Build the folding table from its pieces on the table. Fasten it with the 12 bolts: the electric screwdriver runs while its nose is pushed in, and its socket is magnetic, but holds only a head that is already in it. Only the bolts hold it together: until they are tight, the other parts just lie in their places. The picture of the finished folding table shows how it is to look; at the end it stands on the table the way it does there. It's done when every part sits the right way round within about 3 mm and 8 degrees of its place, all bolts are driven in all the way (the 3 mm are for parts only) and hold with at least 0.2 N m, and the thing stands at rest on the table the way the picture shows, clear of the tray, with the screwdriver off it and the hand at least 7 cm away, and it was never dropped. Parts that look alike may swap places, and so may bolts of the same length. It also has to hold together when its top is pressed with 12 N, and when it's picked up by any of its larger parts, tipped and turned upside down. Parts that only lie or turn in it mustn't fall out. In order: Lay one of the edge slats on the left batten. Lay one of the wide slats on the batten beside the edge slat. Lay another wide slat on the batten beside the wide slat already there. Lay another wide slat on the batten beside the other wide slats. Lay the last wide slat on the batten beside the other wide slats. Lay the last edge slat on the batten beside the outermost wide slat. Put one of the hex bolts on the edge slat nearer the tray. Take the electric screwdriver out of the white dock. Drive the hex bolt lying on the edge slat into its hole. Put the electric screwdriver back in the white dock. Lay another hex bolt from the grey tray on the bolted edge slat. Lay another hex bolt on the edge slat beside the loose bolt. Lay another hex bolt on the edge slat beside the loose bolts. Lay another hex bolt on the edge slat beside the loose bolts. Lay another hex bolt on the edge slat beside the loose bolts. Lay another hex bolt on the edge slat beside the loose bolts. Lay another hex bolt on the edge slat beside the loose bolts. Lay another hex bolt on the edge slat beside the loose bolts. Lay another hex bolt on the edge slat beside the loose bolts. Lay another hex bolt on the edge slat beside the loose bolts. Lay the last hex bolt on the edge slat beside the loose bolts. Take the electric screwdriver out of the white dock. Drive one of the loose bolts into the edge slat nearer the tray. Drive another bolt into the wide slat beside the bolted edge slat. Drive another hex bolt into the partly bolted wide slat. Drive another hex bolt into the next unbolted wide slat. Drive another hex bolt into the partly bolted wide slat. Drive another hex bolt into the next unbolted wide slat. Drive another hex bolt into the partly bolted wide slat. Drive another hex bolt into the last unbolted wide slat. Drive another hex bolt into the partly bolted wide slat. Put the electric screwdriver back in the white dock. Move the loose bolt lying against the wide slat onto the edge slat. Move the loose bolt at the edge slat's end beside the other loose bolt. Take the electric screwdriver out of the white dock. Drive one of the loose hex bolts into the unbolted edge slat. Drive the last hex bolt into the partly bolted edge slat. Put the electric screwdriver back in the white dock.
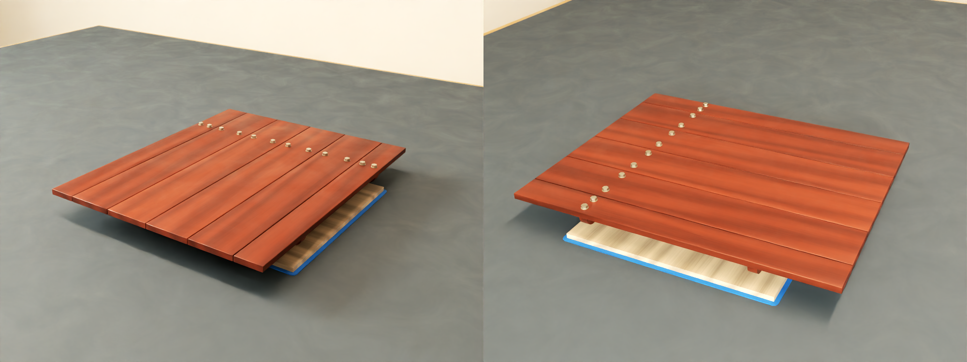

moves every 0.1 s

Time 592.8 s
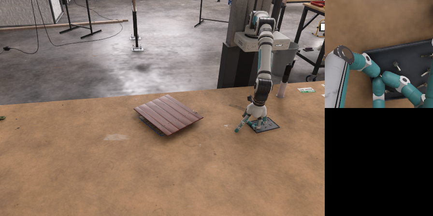C534 R620718522498600502569502427007t500488630i603467637m507509631r493509631l397467637e642610610

R500501502t500497502i507497495m501503502r498503502l491497493
Rt500498502i510496492m501502502r499502502l490496492
Rt500502502m499498501
Rt500503502i503499497m498497501
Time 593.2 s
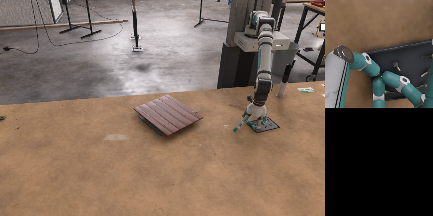C534 R620718522499600502569502427008t500489632i612463630m507509632r492510632l387463629e642609610

Rt500503501m498497501
Rt500504501m497497501
Rt500504501m497497501
Rt500499500m496496502
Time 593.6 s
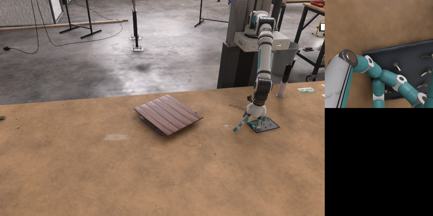C534 R620718522499600502569502427003t500493633i613463629m505505633r491511632l387463629e642609610

Rt500500499m499500499r501499499
Rt500502497i497501503m499500497r503498498l502501502
Ri494502505r503498498l504501504
Ri494502505l505502504
